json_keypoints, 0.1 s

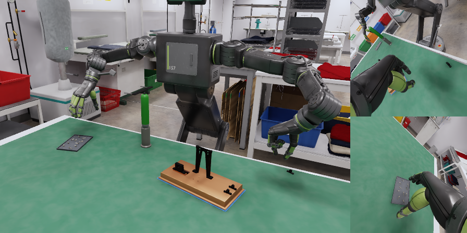R 411 -308 137, 0 0 -100, 100 0 0, 96, tips 15 -12 123, 21 106 124, 4 106 125, -13 107 122, -28 104 102. L 400 512 133, 0 -1 -100, 39 92 -1, 10, tips 15 -29 124, 16 -64 126, 7 -44 74, -10 -40 66, -22 -39 60. Base. Camera 1270 567 562, -83 -42 -36, -46 89 1
{"right": {"points": [410.4, -308.8, 256.9, 352.8, -308.6, 136.7, 468.8, -308.3, 137.1], "thumb": [15.0, -12.0, 123.1], "index": [21.1, 105.7, 124.2], "middle": [4.0, 106.2, 125.3], "ring": [-12.5, 106.7, 121.6], "little": [-28.1, 104.4, 102.2]}, "left": {"points": [400.3, 512.6, 253.3, 406.2, 525.6, 133.2, 394.6, 498.1, 133.3], "thumb": [15.3, -29.1, 124.5], "index": [15.6, -64.1, 125.6], "middle": [6.5, -43.7, 74.1], "ring": [-9.7, -40.0, 65.7], "little": [-21.7, -38.8, 59.6]}, "base": [0.0, 0.0, 0.000]}

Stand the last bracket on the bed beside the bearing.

{"right": {"points": [410.3, -308.6, 257.0, 352.7, -308.5, 136.8, 468.7, -308.3, 137.2], "ring": [-12.6, 106.7, 121.6]}, "left": {"points": [386.0, 516.7, 244.7, 389.9, 525.2, 124.7, 381.9, 506.7, 124.8], "thumb": [15.3, -38.2, 122.0], "index": [16.1, -55.0, 123.1], "middle": [6.5, -43.7, 72.1], "ring": [-9.8, -40.0, 63.7], "little": [-20.7, -38.8, 57.6]}, "base": [0.0, -0.1, 0.000]}
